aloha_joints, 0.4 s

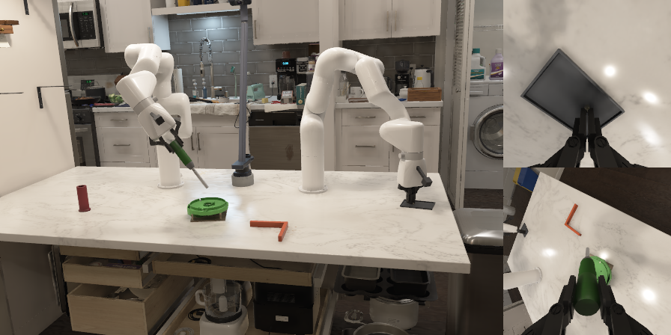R joints 15 1 1 113 41 61 -36, 526 -76 291, 1 60 -80, 55 -67 -50, 30. L joints 80 -14 -151 139 -15 29 -27, 208 720 29, 0 0 -100, 53 -85 0, 2. Camera 2055 645 603, -93 -27 -24, -27 96 -5
[1.403, -0.252, -2.634, 2.434, -0.255, 0.504, -0.464, 0.02, 0.258, 0.020, 0.017, 1.974, 0.720, 1.066, -0.635, 0.34]

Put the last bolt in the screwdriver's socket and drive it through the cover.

[1.369, -0.188, -2.587, 2.435, -0.187, 0.559, -0.514, 0.00, 0.258, 0.019, 0.016, 1.974, 0.723, 1.068, -0.637, 0.23]
